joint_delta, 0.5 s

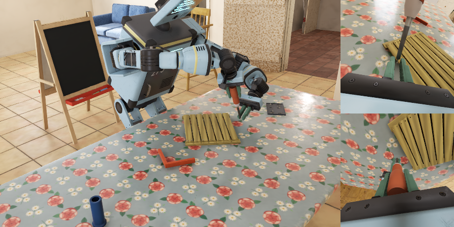R joints 130 18 -101 72 -59 69 108, 589 -13 220, -4 42 -91, -87 -47 -17, 34. L joints 85 35 -68 80 -64 50 -66, 582 65 76, 8 -86 -50, -100 -9 0, 13. Torso joints 388. Base. Camera 1414 -1212 810, -66 62 -43, 70 71 -4

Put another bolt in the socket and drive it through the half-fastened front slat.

R504504502502502504500466 L506527499518502508529500
